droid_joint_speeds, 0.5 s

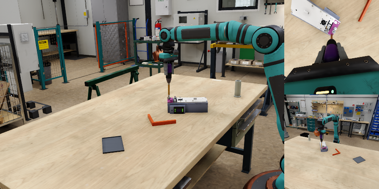R joints 14 14 80 -1 86 12, 776 -180 988, 0 1 -100, 43 90 1, 34. Base. Camera 190 1312 1361, 44 -85 -30, -89 -45 -5

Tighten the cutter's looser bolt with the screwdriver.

[0.00, 0.00, 0.00, 0.00, 0.00, 0.00, 0.99, 0.000, 0.000, 0.000]
